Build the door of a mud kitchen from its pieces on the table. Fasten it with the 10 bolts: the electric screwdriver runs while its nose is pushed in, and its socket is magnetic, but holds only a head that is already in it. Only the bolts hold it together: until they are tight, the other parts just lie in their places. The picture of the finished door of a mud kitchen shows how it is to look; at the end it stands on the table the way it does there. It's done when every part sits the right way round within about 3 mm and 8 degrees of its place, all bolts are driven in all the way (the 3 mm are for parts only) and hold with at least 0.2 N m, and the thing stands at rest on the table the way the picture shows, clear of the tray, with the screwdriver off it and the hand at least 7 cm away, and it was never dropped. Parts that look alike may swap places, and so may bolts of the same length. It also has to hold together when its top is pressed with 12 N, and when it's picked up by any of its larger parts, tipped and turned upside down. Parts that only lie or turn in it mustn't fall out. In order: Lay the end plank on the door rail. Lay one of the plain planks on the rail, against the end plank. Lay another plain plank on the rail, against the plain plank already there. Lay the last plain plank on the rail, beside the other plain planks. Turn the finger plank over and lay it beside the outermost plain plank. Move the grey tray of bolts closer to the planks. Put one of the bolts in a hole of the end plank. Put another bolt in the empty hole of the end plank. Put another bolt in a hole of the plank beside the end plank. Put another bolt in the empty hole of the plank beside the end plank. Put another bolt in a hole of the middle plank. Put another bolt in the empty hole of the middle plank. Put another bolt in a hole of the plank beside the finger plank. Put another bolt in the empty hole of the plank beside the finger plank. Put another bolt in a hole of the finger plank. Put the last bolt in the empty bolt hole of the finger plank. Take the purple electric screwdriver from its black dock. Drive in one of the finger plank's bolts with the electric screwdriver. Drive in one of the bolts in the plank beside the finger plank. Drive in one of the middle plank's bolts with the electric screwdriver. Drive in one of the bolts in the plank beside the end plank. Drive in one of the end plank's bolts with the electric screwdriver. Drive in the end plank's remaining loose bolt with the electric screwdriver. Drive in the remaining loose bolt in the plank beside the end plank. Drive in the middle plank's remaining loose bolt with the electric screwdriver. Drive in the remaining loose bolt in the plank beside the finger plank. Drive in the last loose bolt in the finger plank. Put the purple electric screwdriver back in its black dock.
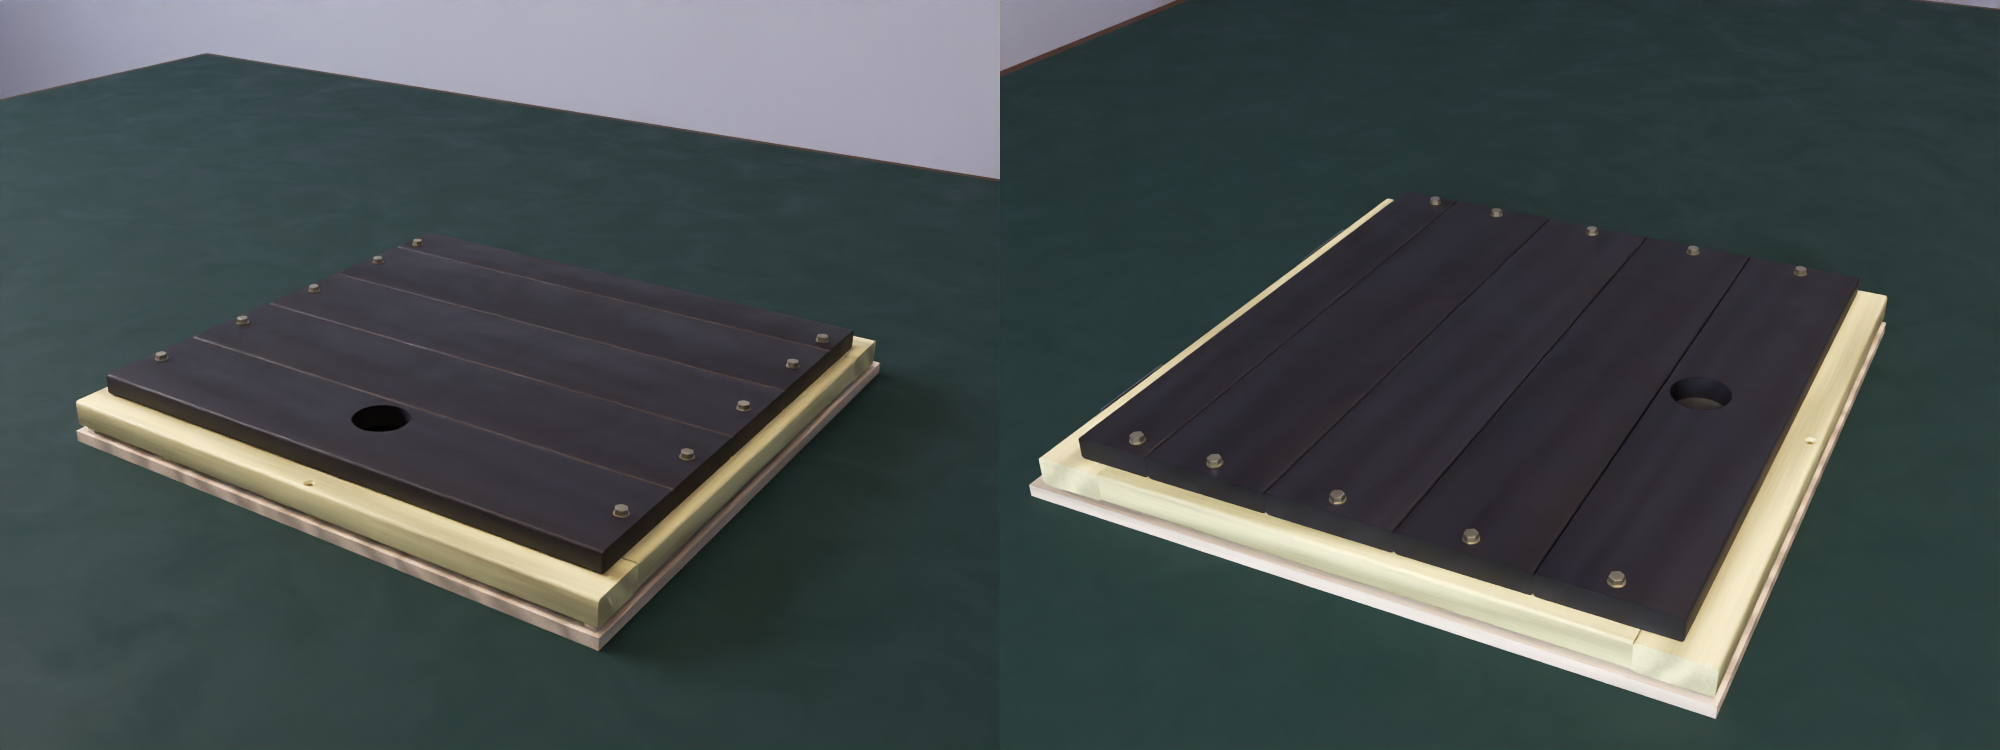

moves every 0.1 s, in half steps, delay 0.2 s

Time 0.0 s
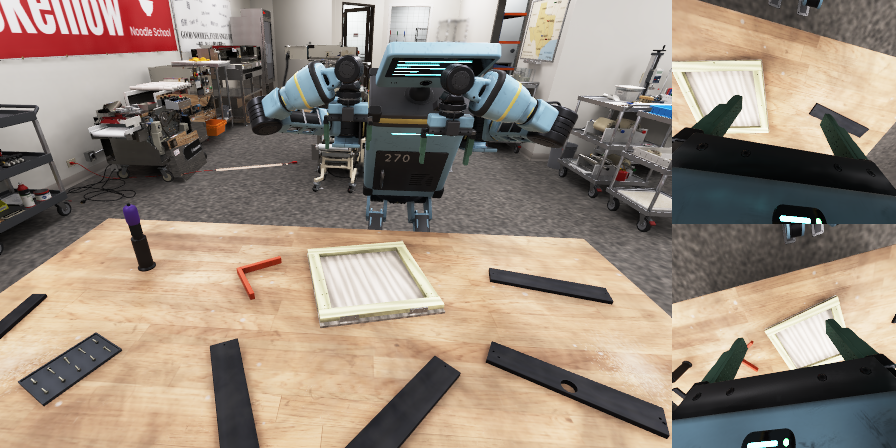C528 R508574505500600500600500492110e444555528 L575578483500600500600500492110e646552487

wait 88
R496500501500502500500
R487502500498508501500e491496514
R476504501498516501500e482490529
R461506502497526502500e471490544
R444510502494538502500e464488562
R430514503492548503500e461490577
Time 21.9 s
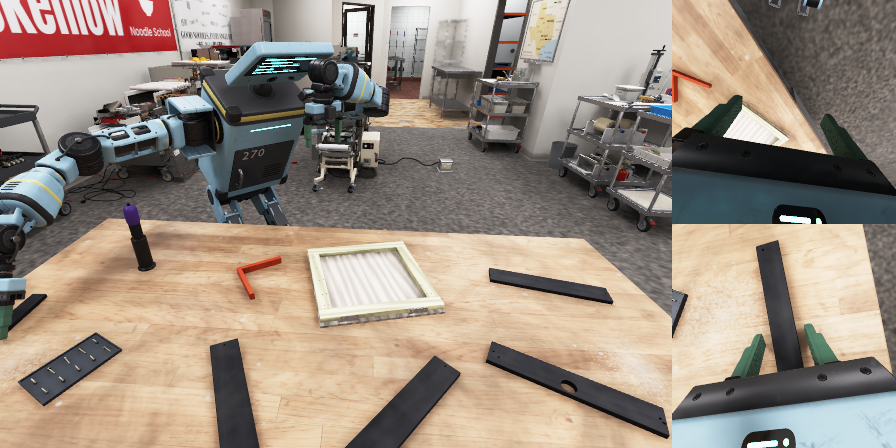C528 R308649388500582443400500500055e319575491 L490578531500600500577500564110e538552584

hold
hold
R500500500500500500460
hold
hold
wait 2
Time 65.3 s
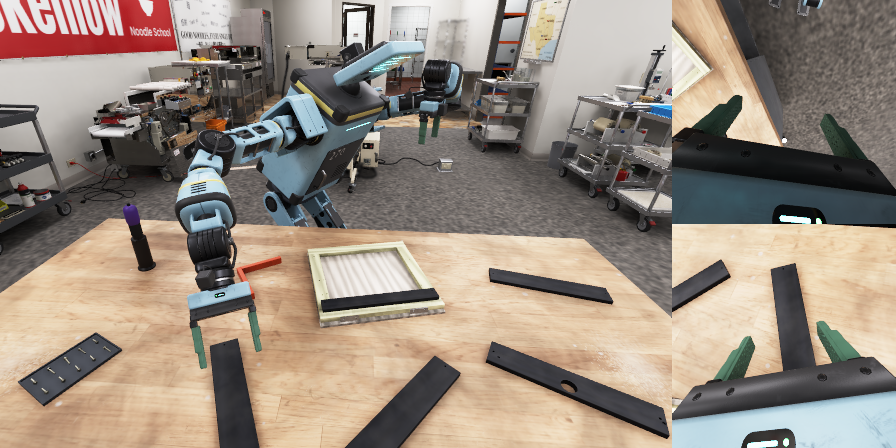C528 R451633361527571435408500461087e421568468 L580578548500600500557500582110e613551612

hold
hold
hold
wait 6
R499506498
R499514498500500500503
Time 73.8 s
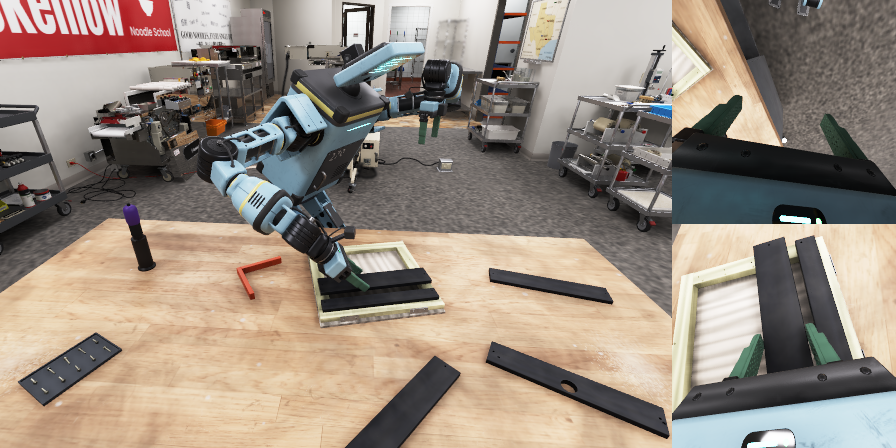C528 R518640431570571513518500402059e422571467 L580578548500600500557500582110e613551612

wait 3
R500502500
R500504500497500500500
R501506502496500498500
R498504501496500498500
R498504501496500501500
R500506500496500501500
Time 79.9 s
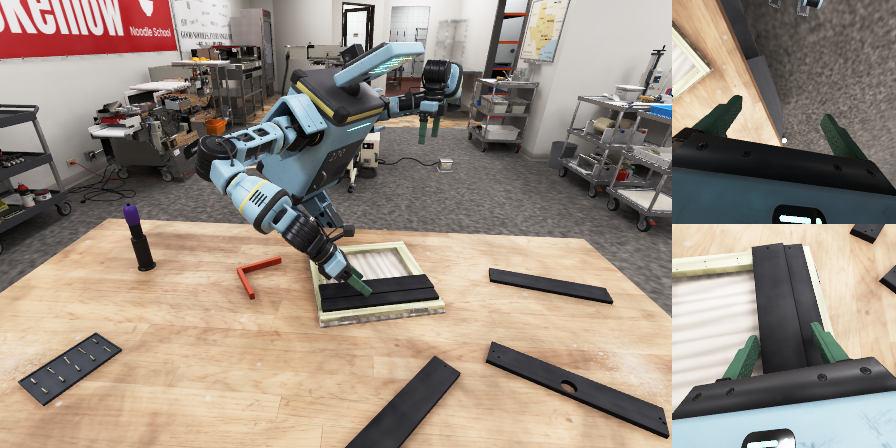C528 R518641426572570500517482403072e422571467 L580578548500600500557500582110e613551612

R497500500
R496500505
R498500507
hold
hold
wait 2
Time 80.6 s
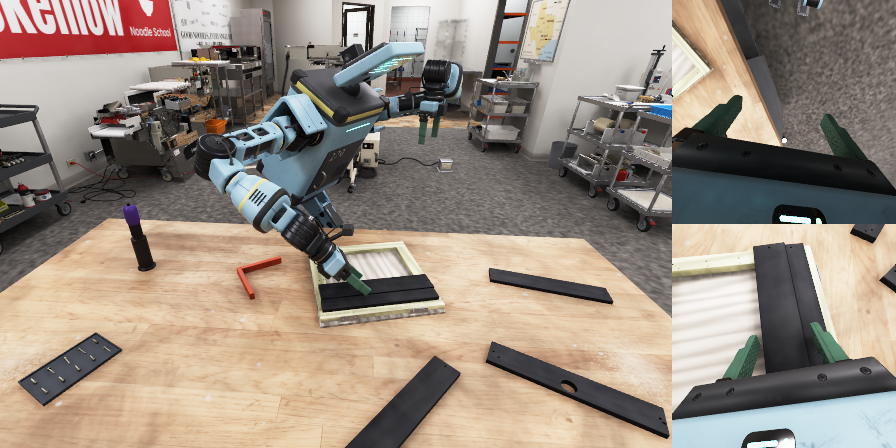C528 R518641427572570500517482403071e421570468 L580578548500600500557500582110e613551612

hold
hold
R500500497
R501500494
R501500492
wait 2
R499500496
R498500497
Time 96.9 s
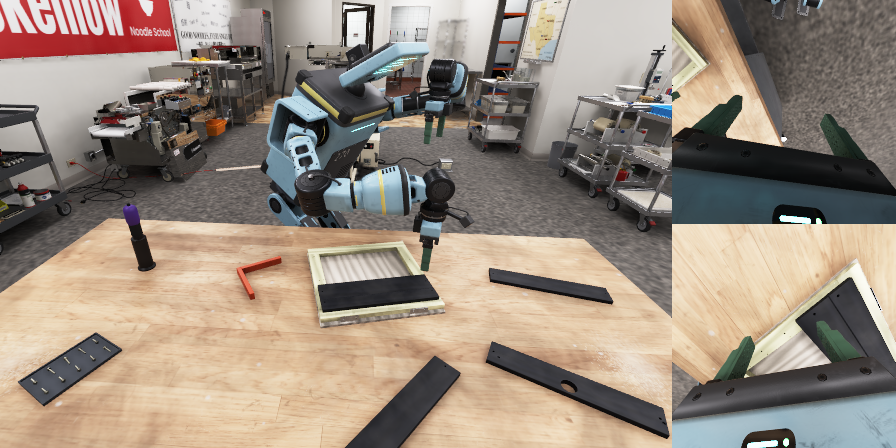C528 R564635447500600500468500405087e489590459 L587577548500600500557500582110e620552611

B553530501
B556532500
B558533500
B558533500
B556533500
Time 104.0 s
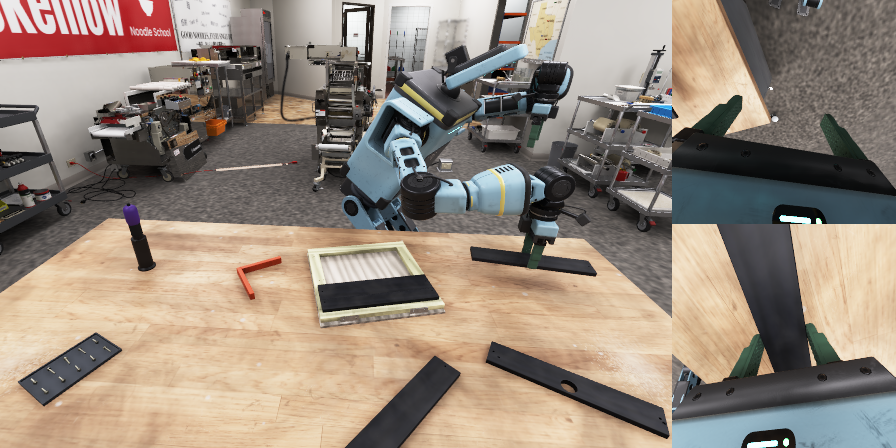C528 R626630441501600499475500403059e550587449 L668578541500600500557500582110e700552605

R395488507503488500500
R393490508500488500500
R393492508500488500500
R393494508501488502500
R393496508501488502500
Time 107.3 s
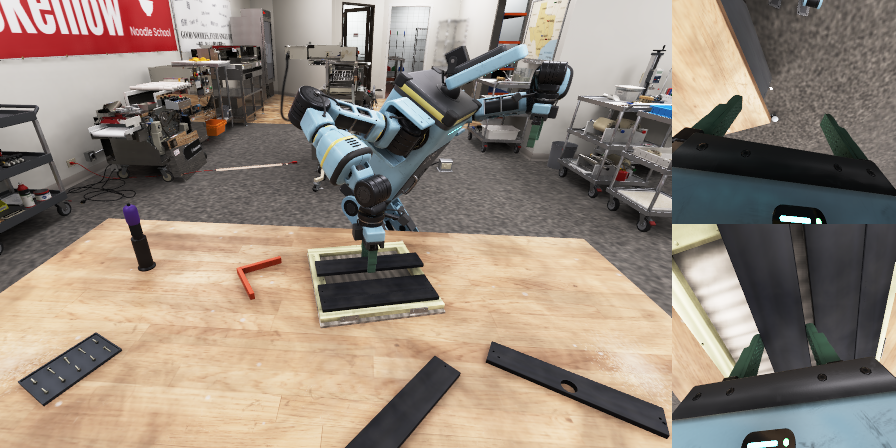C528 R522639447500600500515500401059e481545499 L668578541500600500557500582110e700552605

hold
hold
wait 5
R500502500497500500500
R501504502496500498500
R501506502496498498500
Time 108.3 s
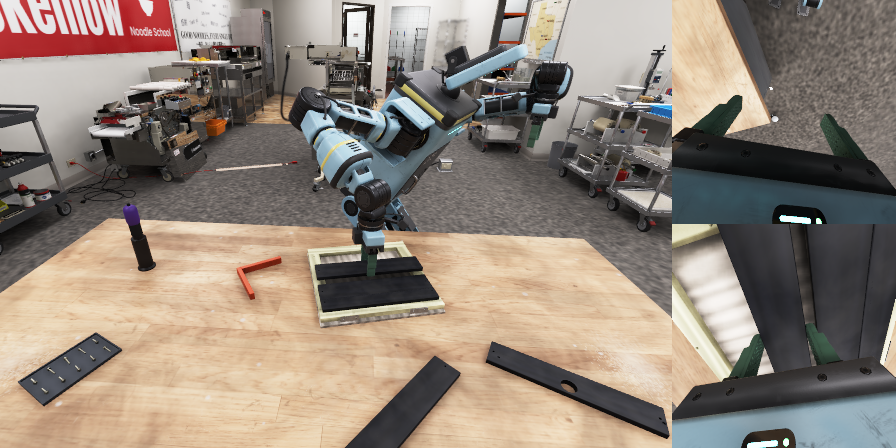C528 R522642447500600500515500401059e481545498 L668578541500600500557500582110e700552605

R500506500494498499500
R500504500
R500504500497500500500
R500506500
R500506500
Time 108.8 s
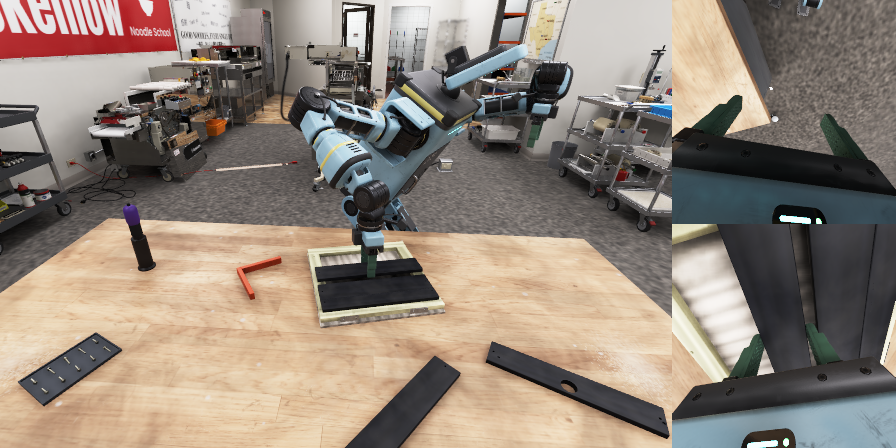C528 R522643447501600496516496401059e481545499 L668578541500600500557500582110e700552605

R500506500
R500500500
hold
hold
hold
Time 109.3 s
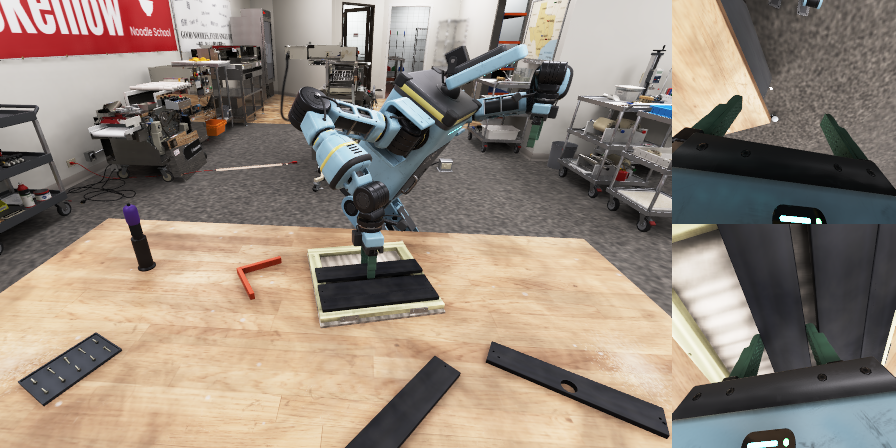C528 R522644447501600495516495401059e481545498 L668578541500600500557500582110e700552605

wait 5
R498500501500500500515
R498500501500500500507
hold
hold
R500498500497500500500
R500496500492500499500
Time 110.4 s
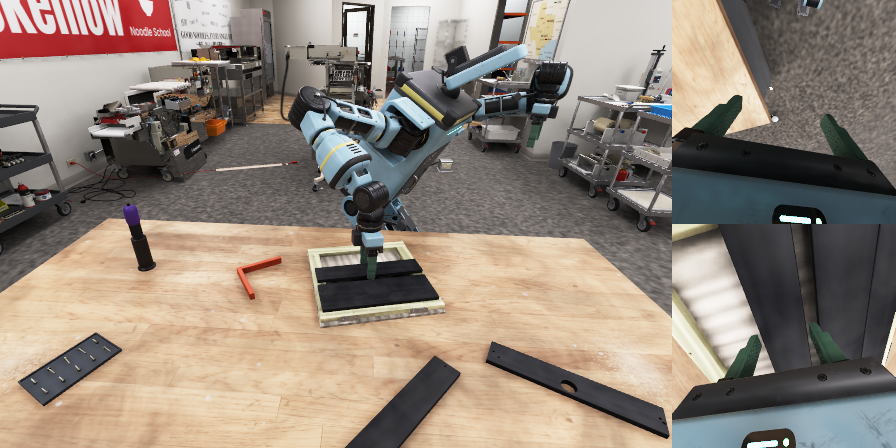C528 R522644448501600495516495401066e481545498 L668578541500600500557500582110e700552605

R500492500486500498505
R502490499482500496500
R502492496482500496500
R501496492
R502500489
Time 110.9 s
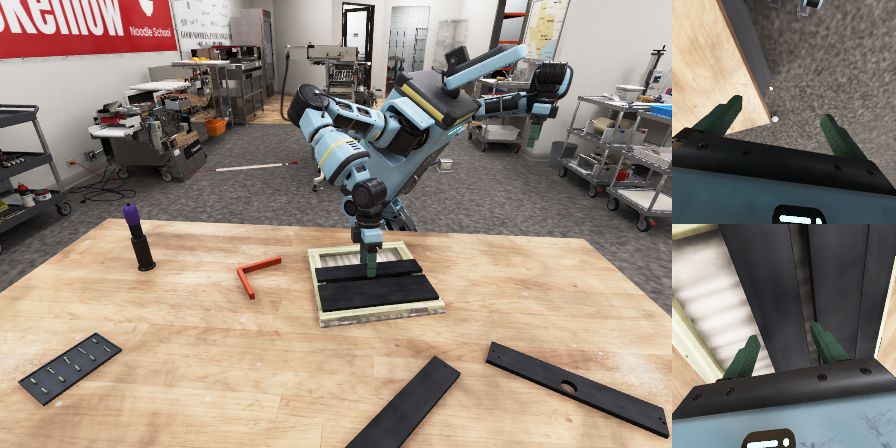C528 R522643447502599486516485402071e479544503 L668578541500600500557500582110e700552605

R502500486
R503500488
R500500487
R500500487
R502500489
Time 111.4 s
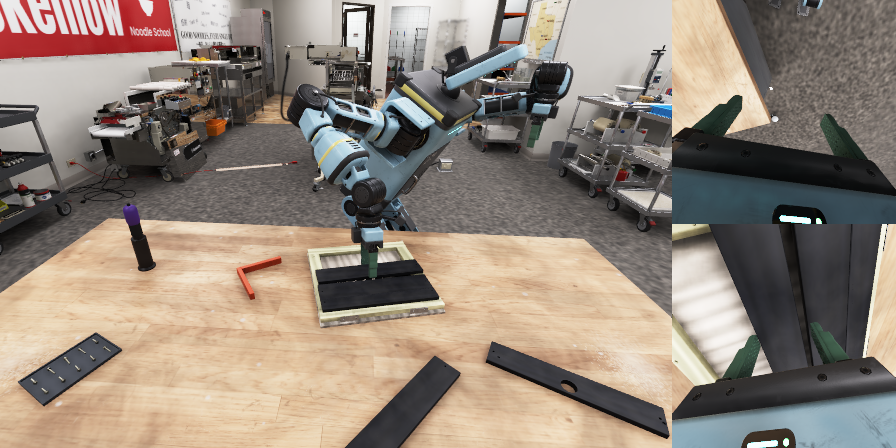C528 R523642445503598482516481403071e479544503 L668578541500600500557500582110e700552605

R501500492
R501500494
R499500496
R500500497
R500500500
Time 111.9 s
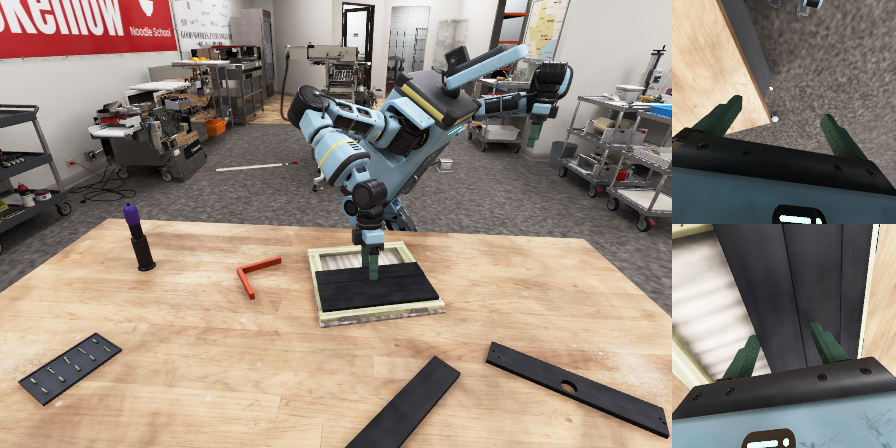C528 R523642442503598482516481403071e480545501 L668578541500600500557500582110e700552605

R499500506
hold
R499500506
hold
hold
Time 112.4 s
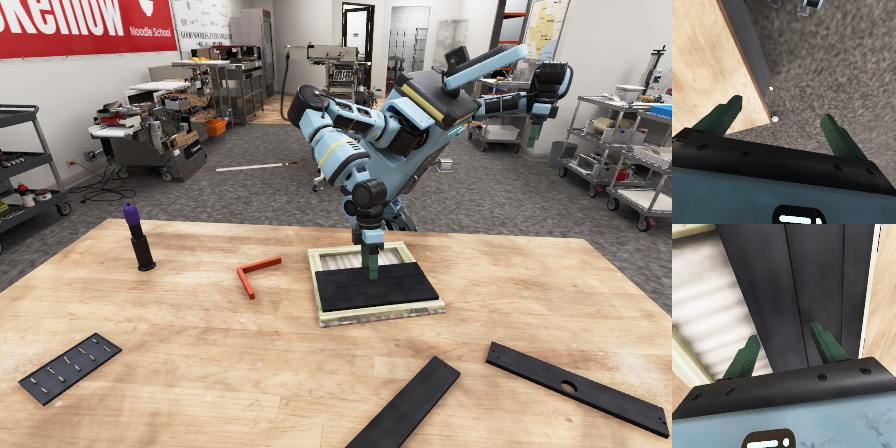C528 R523642443503598481516481403071e480544501 L668578541500600500557500582110e700552605

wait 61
R500498500
R500494500
R500486500
R500474500e496496515
R500462497
R503454488501496502500
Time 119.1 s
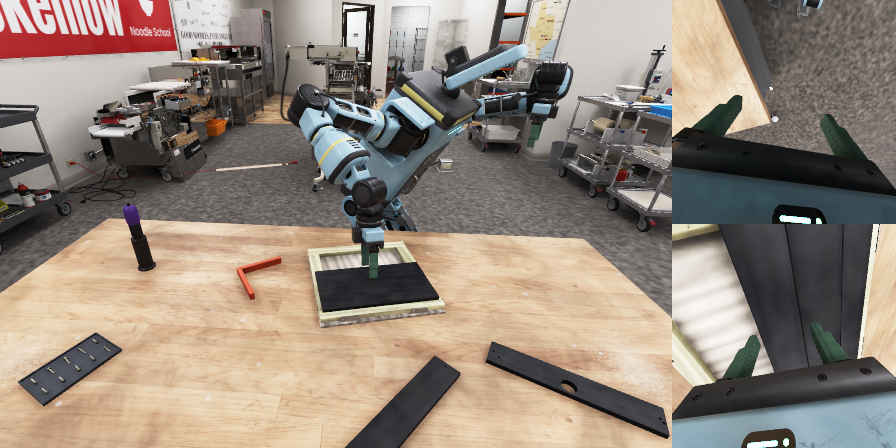C528 R523641443503598482516481403071e480544502 L668578541500600500557500582110e700552605

R507452472502492503509
R509458453504486502500
R512468436505482504509
R513480420506478505500e519526436
R515492411508474504500
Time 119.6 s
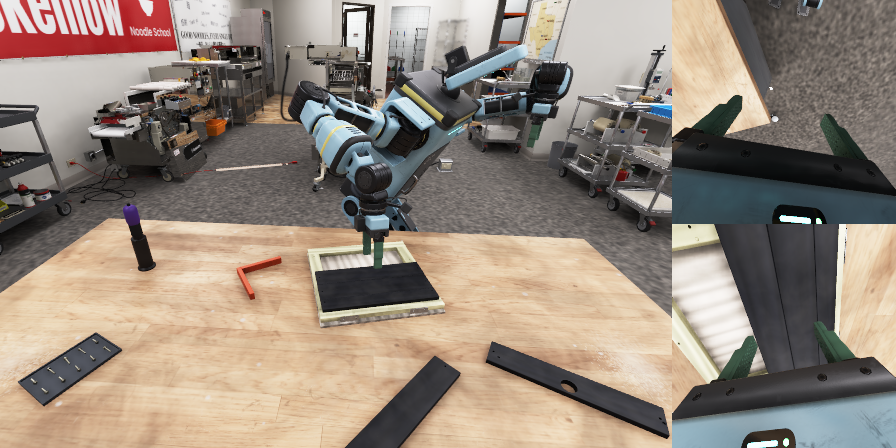C528 R524629437503599483522483404080e481542502 L668578541500600500557500582110e700552605

R518502404508472504500
R518510404508472504500
R519514403506472505500
R518520404506472505500
R516524408506474505500
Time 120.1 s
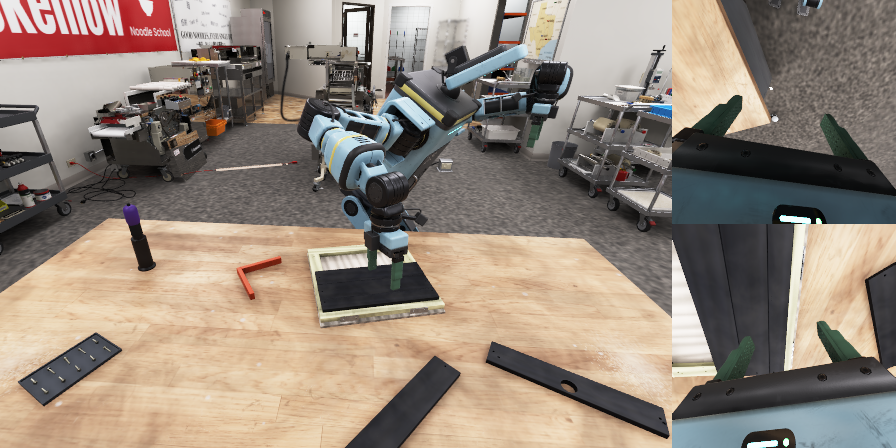C528 R528627413502600492545491411088e489551482 L668578541500600500557500582110e700552605

R515526416505476504500
R514522432504480502500
R509518448504486502500
R505512464501490502500
R503508478500494503500
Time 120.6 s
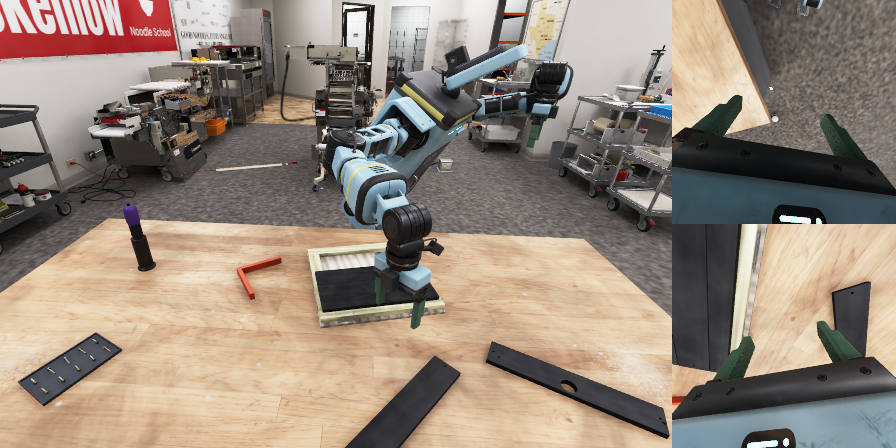C528 R533633390501600499565499424088e506566463 L668578541500600500557500582110e700552605

hold
hold
hold
R499500498
hold
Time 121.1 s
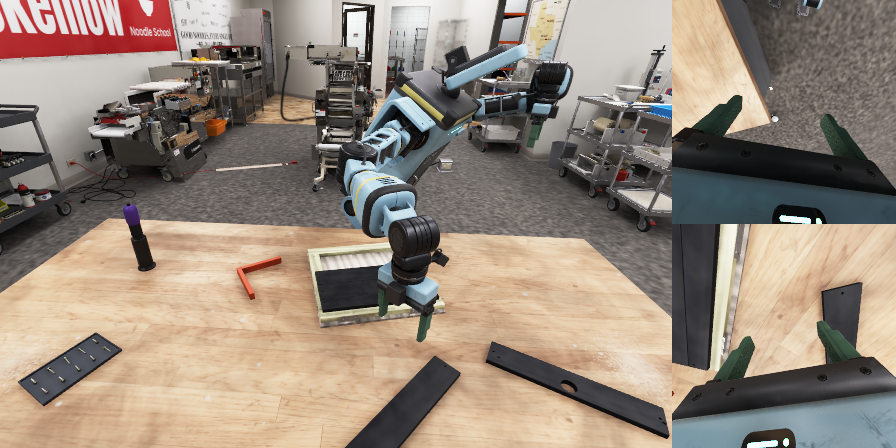C528 R534635385500600500569500427088e512571458 L668578541500600500557500582110e700552605

hold
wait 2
B501498500
B502497500
B503495500
B503494500
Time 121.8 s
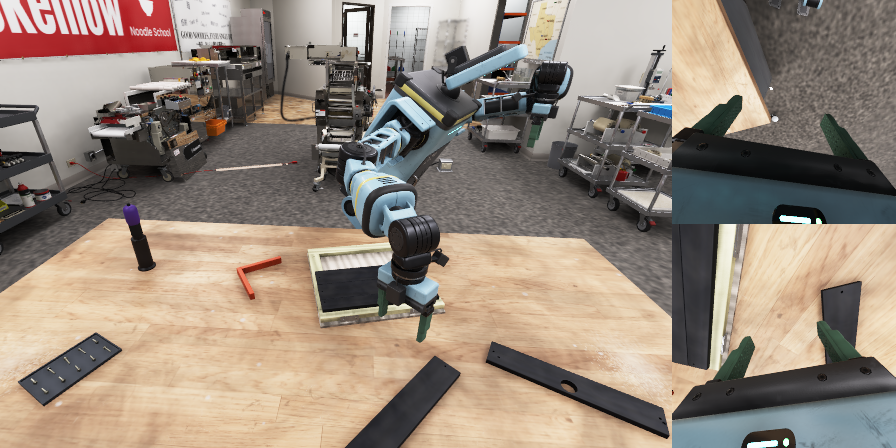C528 R533635385500600500568500427088e512571458 L668578541500600500557500582110e700552605

B504493500
B504493500
B505492500
B505491500
B505491500
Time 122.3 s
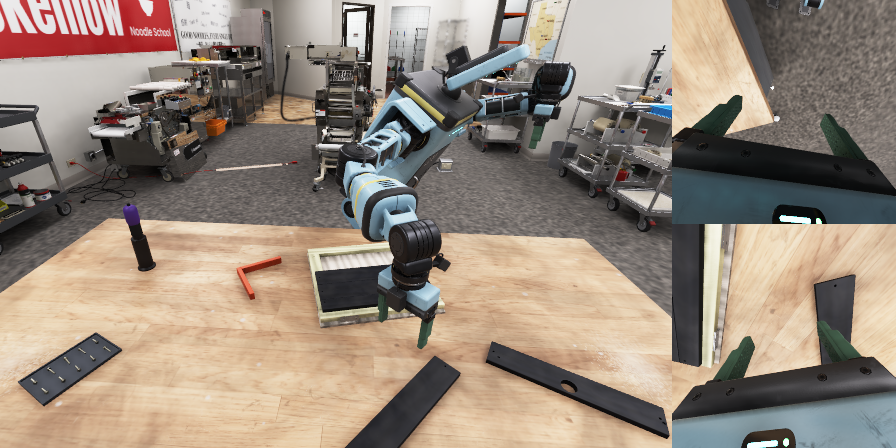C528 R533635380500600500568500427088e512571454 L668578537500600500557500582110e700552601

B505491500
B505492500
B504492500
B504492500
B504493500
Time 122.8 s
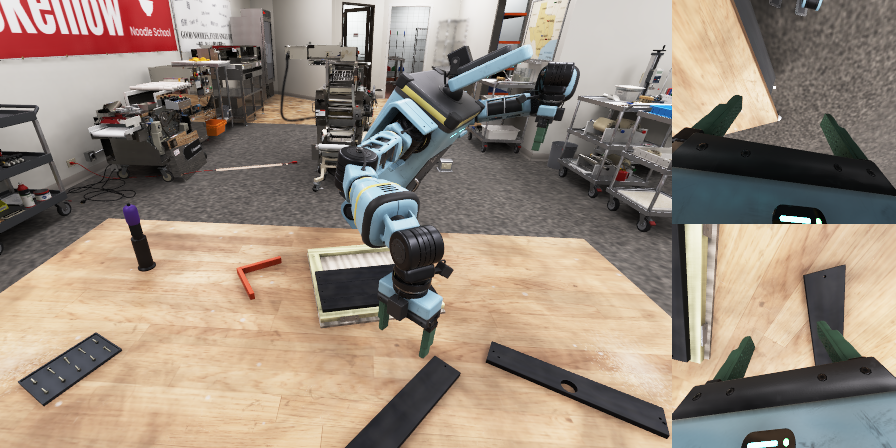C528 R533635375500600500568500427088e511571449 L668578531500600500557500582110e700552595

B504494500
B503496500
B502497500
hold
hold
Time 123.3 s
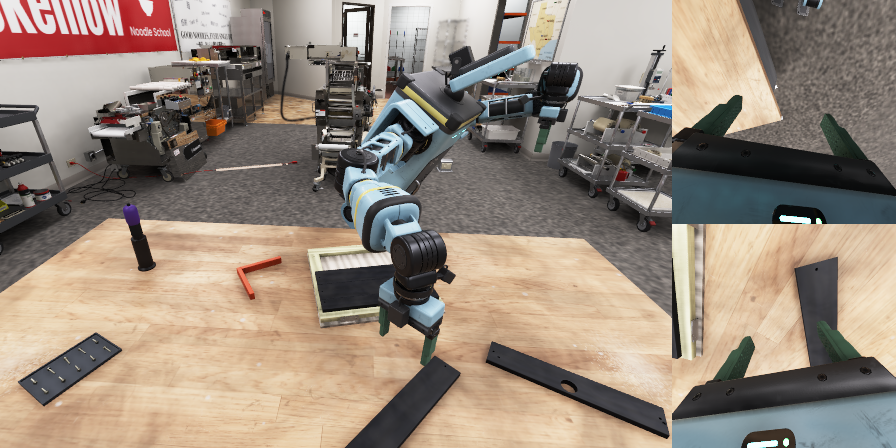C528 R532635371500600500568500427088e511571445 L667578527500600500557500582110e699552591

hold
hold
hold
hold
hold
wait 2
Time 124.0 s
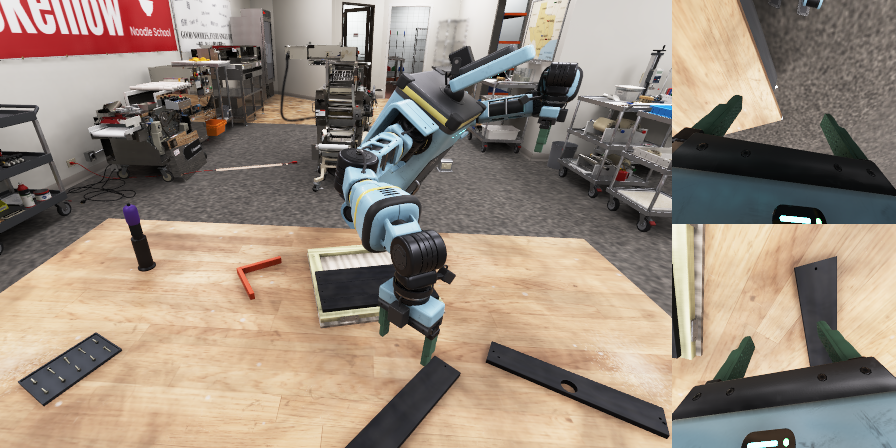C528 R532635371500600500568500427088e511571445 L667578527500600500557500582110e699552591

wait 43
R500500500500504500500
R500500497498508501500
R499500496497516502500
R501498494495528504500
R502498493494540505500
R503498490491548504500
R502498489491554504500
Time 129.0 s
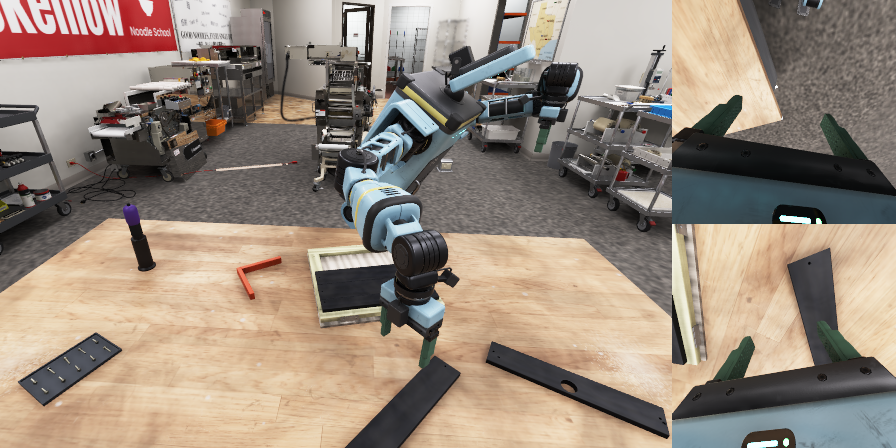C528 R532635370498600498558500419088e511571445 L667578527500600500557500582110e699552591

R500498487488560504500
R503498488487562502500
R503498488487560502500
R503498488484560502500
R502498489484562502500
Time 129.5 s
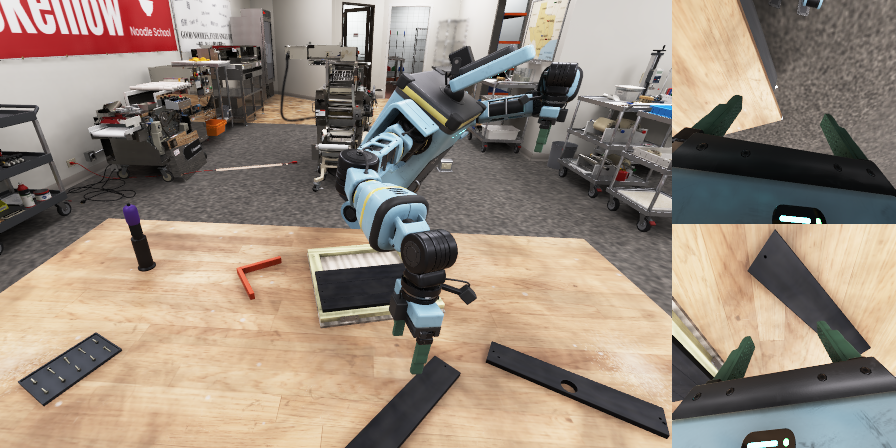C528 R533634367491599491510492401088e511572444 L667578527500600500557500582110e699552591

R499498488483562500500
R502498489482560499500
R503498488482560499500
R503500488480560497500
R503500488479558496500
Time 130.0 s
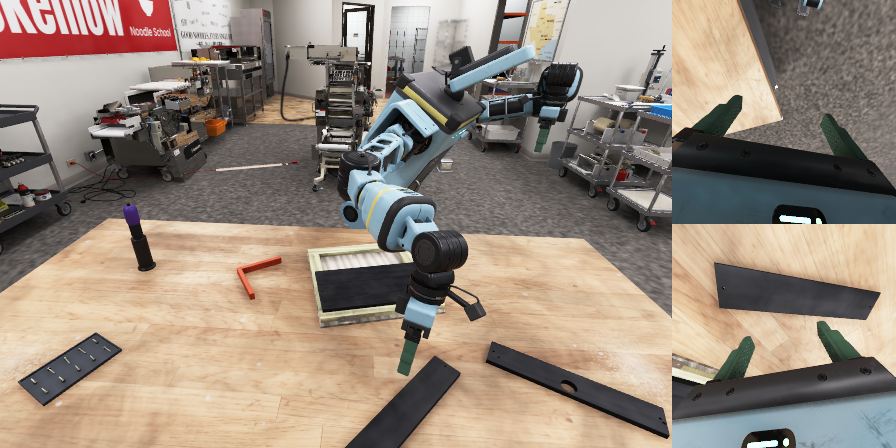C528 R533634364483597483456477413088e512572444 L667578527500600500557500582110e699552591

R500500487479558496500
R500500487476558495500
R503500488475558494500
R503498488474558492500
R503500488474556492500
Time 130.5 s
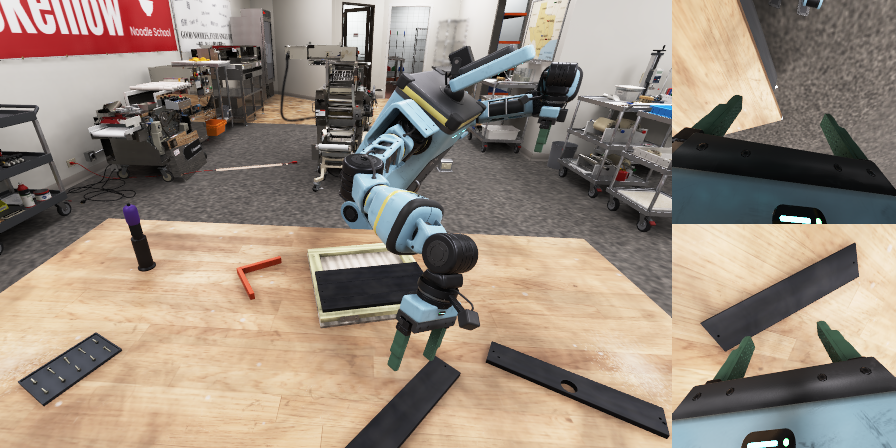C528 R534634360475594476417467456088e514574443 L667578527500600500557500582110e699552591

R503500488474556492500
R503500488473556490500
R500500487472556489500
R502502489470554487500
R502502489470552487500
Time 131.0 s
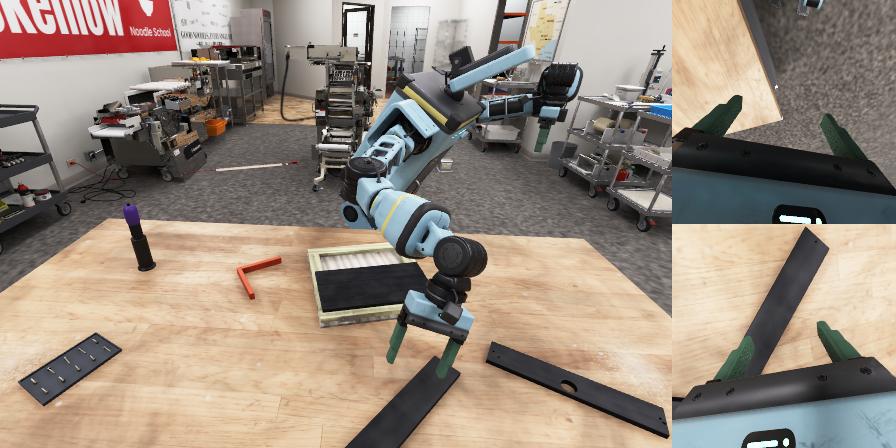C528 R535633357467589469405470513088e516576442 L667578527500600500557500582110e699552591

R502500489470550487500
R502500489473544488500
R501500492478536491500
R501500494482528493500e508498497
R502500496488518494500
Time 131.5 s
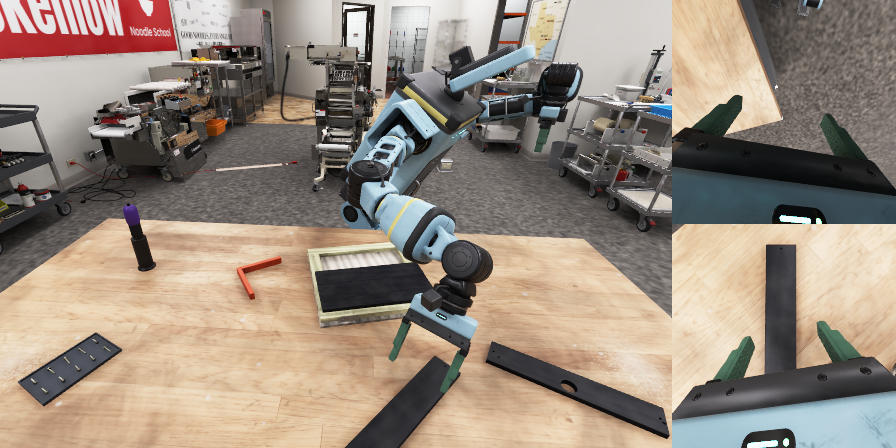C528 R535634354461584462421491560088e518578441 L667578527500600500557500582110e699552591

R500500497493510498500
hold
R500500500
R500500500500500500500
hold
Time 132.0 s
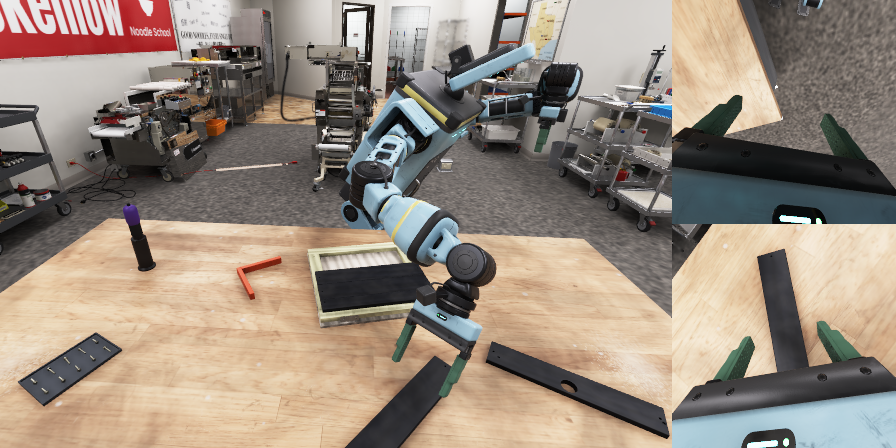C528 R535634353458582460431500573088e520578441 L667578527500600500557500582110e699551591

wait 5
R500502500
R499508498
R499518498500500500497
R500530497500500500507
R500538497500500500495
R500542497
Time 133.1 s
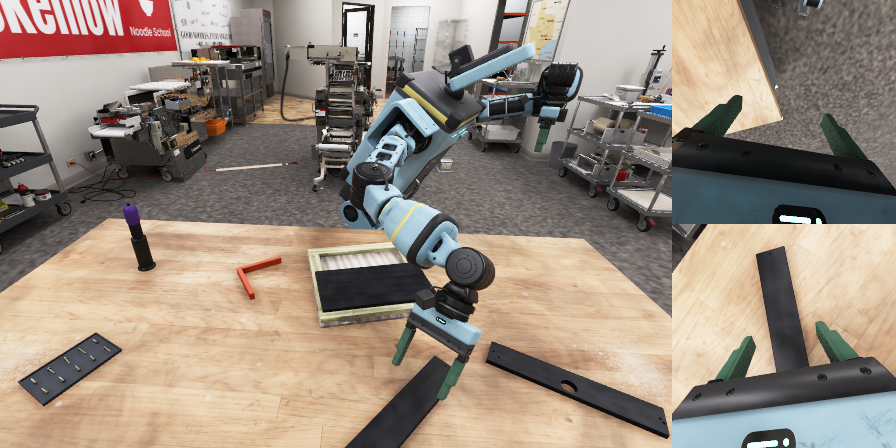C528 R535636353458582460431500573085e520578441 L667578527500600500557500582110e699551591

R500542497
R499536498
R500526500
R498516501
R500510500
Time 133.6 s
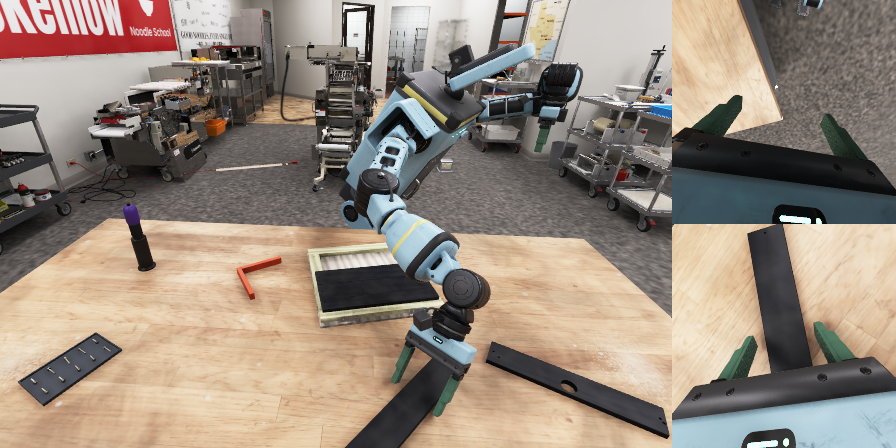C528 R535647352458582460431500573080e523583440 L667578527500600500557500582110e699551591

hold
hold
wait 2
R500500500500500500460
hold
hold
